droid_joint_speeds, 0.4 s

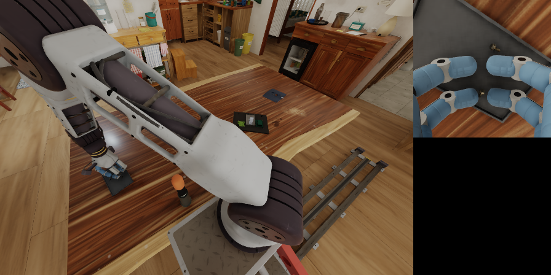R joints -33 53 95 13 35 -21, 753 342 774, -11 9 -99, 73 68 -2, 8, tips 19 -12 131, 18 12 131, -18 12 131, -18 -12 131. Torso joints 417. Base. Head -34 50. Camera 273 147 1383, 53 -36 -77, -56 -83 0

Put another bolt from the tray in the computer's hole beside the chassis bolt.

[0.01, 0.01, -0.05, -0.01, 0.04, 0.00, 0.93, 0.000, 0.000, 0.000, 0.000, 0.000, 0.000, 0.000, 0.000, 0.000, 0.000, 0.000, 0.000, 0.028, 0.000, 0.000, 0.000, 0.00, 0.00]
